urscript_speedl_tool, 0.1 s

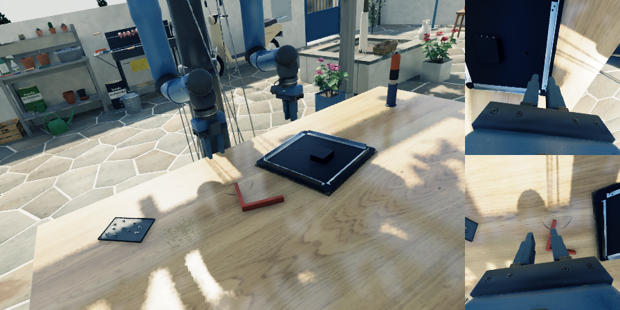R -126 428 800, 0 100 1, 85 -1 52, 33. L 153 449 1033, 0 100 -3, -61 3 79, 19. Base. Camera 1342, -8 49 87, 99 16 0

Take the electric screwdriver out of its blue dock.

speedl(in_tool([0.000, 0.000, 0.000, 0.00, 0.00, 0.00]), a=5) # right
rq_move(166) # right
speedl(in_tool([-0.202, -0.030, -0.087, 0.09, -0.04, 0.26]), a=5) # left
rq_move(191) # left
set_base([0.000, 0.000, 0.00])
